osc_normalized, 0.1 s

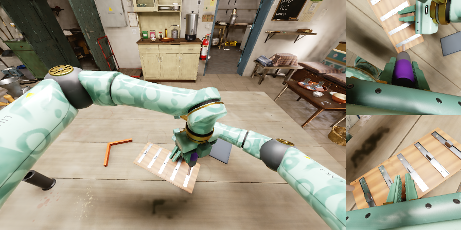R 434 7 804, -47 52 -71, 74 68 1, 10. L 355 -60 974, -1 0 -100, 43 -90 0, 33. Base. Camera 165 2 1339, 73 2 -68, 3 -100 0

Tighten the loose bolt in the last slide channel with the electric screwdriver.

[0.030, -0.014, -0.020, 0.000, -0.006, 0.050, 0.82, 0.094, -0.041, -0.015, 0.000, 0.000, 0.000, 0.57, 0.000, 0.000, 0.000]
